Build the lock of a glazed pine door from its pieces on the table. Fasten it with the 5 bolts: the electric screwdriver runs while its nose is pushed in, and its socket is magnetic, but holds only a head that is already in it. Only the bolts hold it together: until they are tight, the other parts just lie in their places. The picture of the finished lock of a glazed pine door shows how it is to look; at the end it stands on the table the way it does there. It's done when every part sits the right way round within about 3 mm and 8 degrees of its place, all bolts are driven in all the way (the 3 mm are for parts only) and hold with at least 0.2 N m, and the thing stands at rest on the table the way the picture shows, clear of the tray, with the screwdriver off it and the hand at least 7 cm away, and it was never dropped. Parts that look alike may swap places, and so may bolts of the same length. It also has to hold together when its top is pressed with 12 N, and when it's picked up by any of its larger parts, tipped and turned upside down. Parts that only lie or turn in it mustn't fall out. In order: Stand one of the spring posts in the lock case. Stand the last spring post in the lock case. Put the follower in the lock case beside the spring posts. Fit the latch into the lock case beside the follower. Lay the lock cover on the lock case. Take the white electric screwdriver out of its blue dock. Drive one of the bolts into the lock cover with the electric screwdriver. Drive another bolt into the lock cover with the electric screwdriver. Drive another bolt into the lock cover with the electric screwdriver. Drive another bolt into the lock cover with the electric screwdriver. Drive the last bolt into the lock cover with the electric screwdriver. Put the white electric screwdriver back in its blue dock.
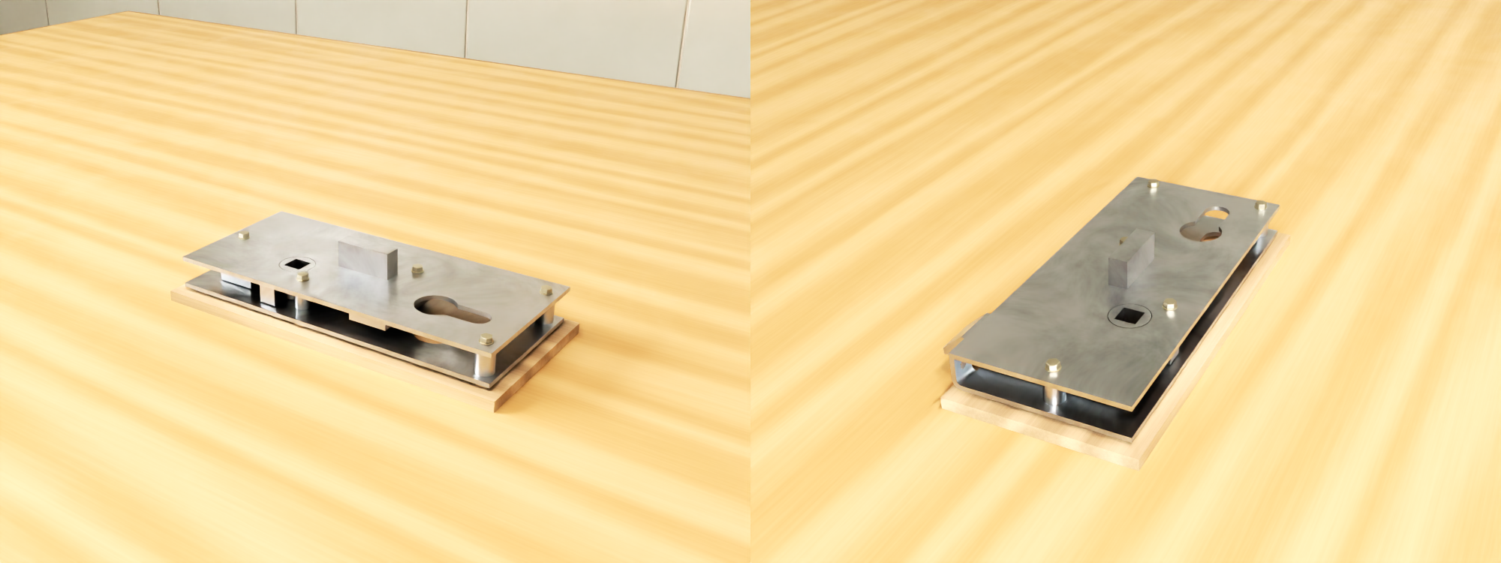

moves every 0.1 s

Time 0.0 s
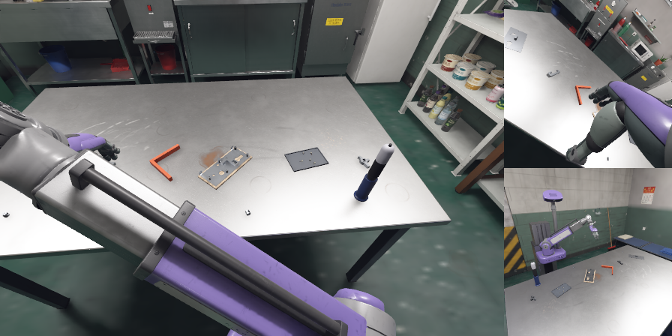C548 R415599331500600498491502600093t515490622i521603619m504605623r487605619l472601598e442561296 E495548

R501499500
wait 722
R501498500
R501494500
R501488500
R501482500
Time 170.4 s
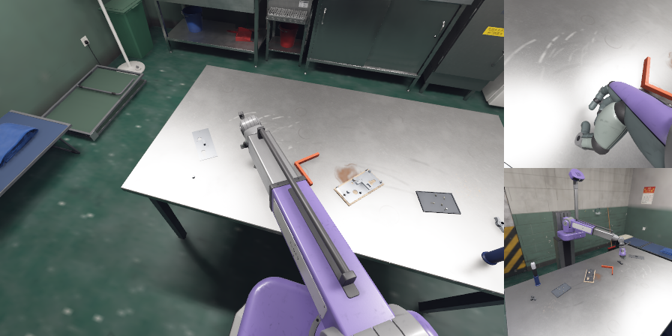C556 R494710420451586511581541541010t517527604i517568605m507536586r492531578l482532570e505650376 E517555

R463500491509481501500
R463500490509481500500
R462500488509480500500
R463501487509481500500
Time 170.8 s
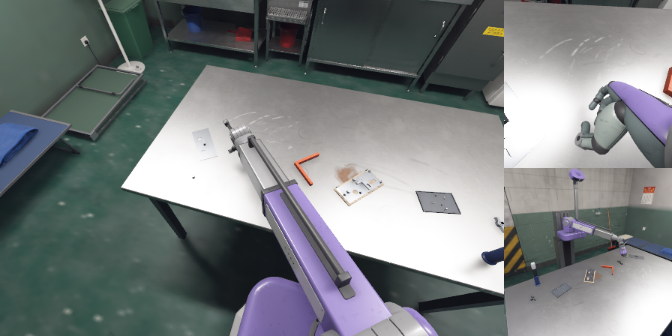C556 R479710416449585508568535565010t517527604i517568605m507536586r492531578l482532570e498652369 E517555

R464502485509481500500
R465504484509481499500
R465506483510481499500
R465506482510482499500
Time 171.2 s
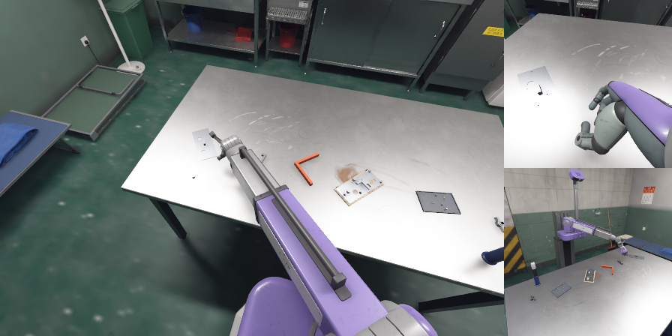C556 R466712410448585506550525583010t517527604i517568605m507536586r492531578l482532570e492656361 E517555

R465505480510482499500
R465504478510482499500
R467504476511482498500
R469505474511482498500
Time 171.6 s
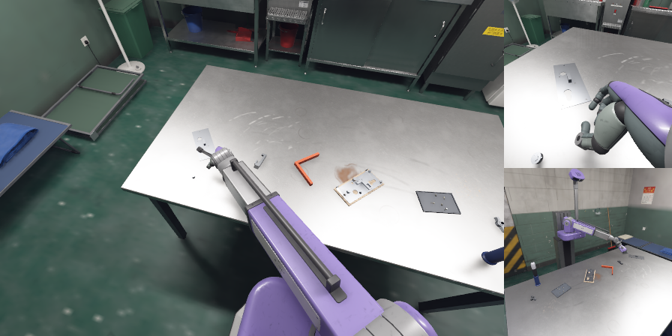C556 R453714402449586505530512595010t517527604i517568605m507536586r492531578l482532570e485661352 E517555

R473505476510484498500
R476505478508486499500
R483504483506489499500
R488503488504492500500
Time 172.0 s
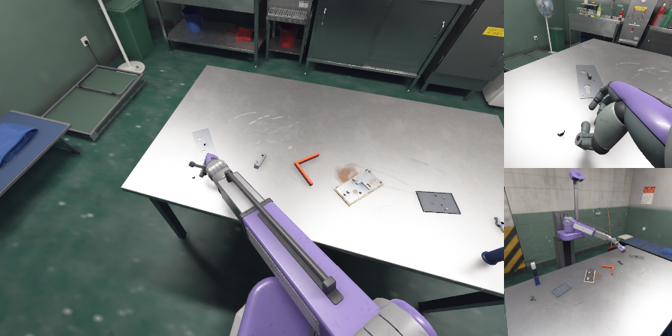C556 R444716395450587505513501599010t517527604i517568605m507536586r492531578l482532570e482665344 E517555

R494500494
hold
hold
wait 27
R501499499
